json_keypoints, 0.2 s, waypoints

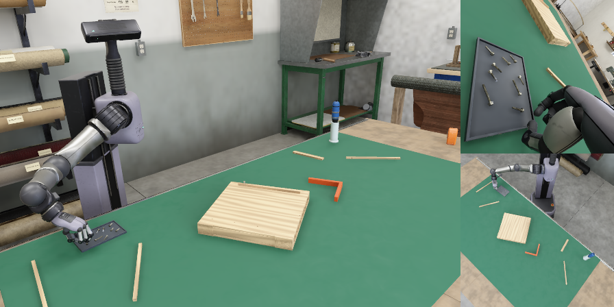R 143 -640 21, 1 0 -100, 100 3 1, 3, tips 15 28 90, 15 51 92, 5 36 62, -8 34 55. Base. Camera 732 -1494 654, -13 92 -37, 99 12 -4
{"arm": {"points": [142.4, -639.4, 140.6, 131.8, -640.1, 20.5, 154.5, -639.4, 20.7], "thumb": [14.9, 28.5, 90.3], "index": [15.3, 51.2, 91.8], "middle": [5.1, 36.5, 62.2], "ring": [-8.2, 33.8, 55.4]}, "base": [0.0, 0.0, 0.000]}

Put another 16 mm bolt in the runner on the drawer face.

{"arm": {"points": [146.3, -630.3, 136.8, 134.4, -631.1, 16.8, 157.1, -629.8, 16.7], "thumb": [15.0, 28.9, 90.4], "index": [15.3, 51.2, 91.7], "middle": [5.1, 36.5, 62.3], "ring": [-8.2, 33.8, 55.5]}}
